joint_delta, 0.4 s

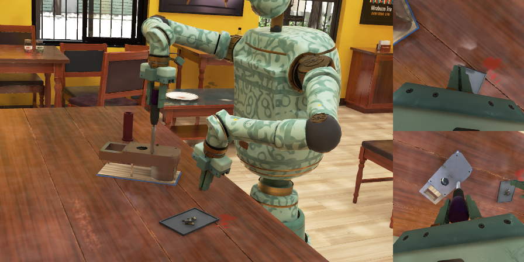R joints 111 24 -94 103 135 -108 82, 457 -69 1029, 2 0 -100, -50 87 -1, 35. L joints 70 59 -85 124 95 -79 110, 384 186 842, 2 -29 -96, -39 88 -28, 4. Torso joints 299. Base. Camera 1017 1432 1423, -41 -87 -29, -91 41 8

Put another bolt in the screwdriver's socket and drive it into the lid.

R494502499502493504498490 L441524553509549633147496 B500500500
